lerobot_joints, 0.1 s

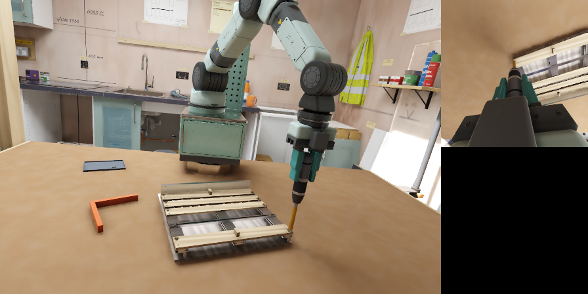R joints -24 47 2 86 -2 48 20, 504 205 950, 0 -1 -100, 13 -99 1, 31. Camera 1062 -43 1160, -96 8 -27, 5 99 11
{"j1.pos": -23.7, "j2.pos": 46.8, "j3.pos": 2.2, "j4.pos": 85.5, "j5.pos": -2.4, "j6.pos": 47.8, "j7.pos": 19.7, "grip.pos": 33}

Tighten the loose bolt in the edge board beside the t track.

{"j1.pos": -23.5, "j2.pos": 46.8, "j3.pos": 2.4, "j4.pos": 85.5, "j5.pos": -2.3, "j6.pos": 47.6, "j7.pos": 19.5, "grip.pos": 0}
